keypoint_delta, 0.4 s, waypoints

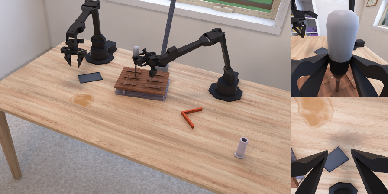R -389 929 1577, 0 100 0, -97 0 24, 48. L -25 877 1610, -76 26 60, 62 0 78, 36. Camera 1085, 2 59 81, 100 -4 0

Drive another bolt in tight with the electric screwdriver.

R500500500496500501505500499 L499500502495500493507500509
